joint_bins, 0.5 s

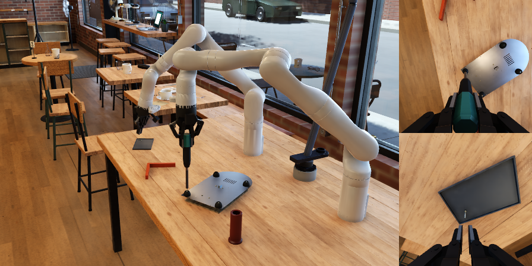R joints -43 45 -6 88 15 32 157, 517 -732 830, 17 -21 -96, 78 63 0, 10. L joints 27 49 -29 45 22 90 51, 557 -39 1016, 0 0 -100, -99 13 0, 27. Camera 1146 1254 1576, -42 -84 -35, -90 44 0

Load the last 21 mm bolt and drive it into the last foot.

128 128 128 128 128 128 128 30 127 128 128 133 128 123 127 52
